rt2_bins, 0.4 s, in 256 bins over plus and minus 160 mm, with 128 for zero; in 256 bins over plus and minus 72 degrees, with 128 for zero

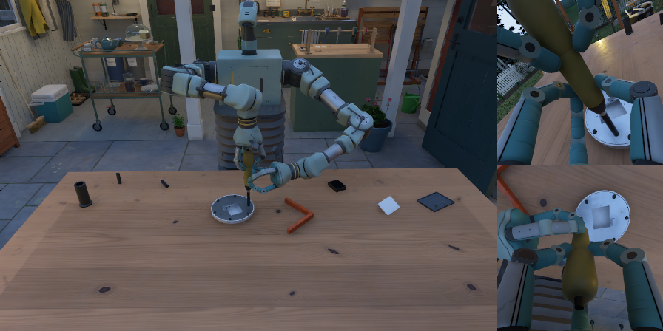R 535 -7 953, -1 0 -100, -26 -97 0, 22, tips 0 -19 145, 18 9 144, -16 9 145. L 546 -3 896, 35 -94 0, -94 -35 0, 18, tips 0 29 146, 7 -9 142, -7 -9 142. Base. Camera 1535 1 1545, -86 -1 -51, 0 100 -1

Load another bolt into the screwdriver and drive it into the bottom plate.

0 128 128 127 128 128 128 242 128 129 128 128 128 128 128 128 128 129 129 126 128 128 128 249 128 128 127 130 129 130 126 129 129 128 128 128
